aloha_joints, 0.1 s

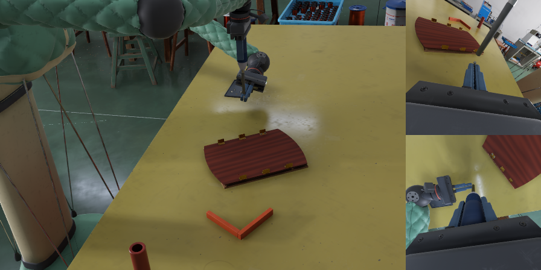R joints 86 0 -100 85 -94 79 -95, 700 282 1024, 0 0 -100, 0 -100 0, 36. L joints 32 53 -58 81 143 -68 87, 697 303 843, -9 -97 -24, -97 3 24, 2. Torso joints 835. Camera 1040 -1172 1655, -28 80 -54, 96 28 -9
[0.565, 0.929, -1.008, 1.420, 2.500, -1.179, 1.513, 0.02, 1.493, 0.007, -1.750, 1.478, -1.642, 1.381, -1.651, 0.32, 0.835]

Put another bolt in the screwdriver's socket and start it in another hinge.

[0.567, 0.922, -1.019, 1.413, 2.536, -1.176, 1.618, 0.00, 1.492, 0.006, -1.753, 1.477, -1.643, 1.377, -1.651, 0.00, 0.838]
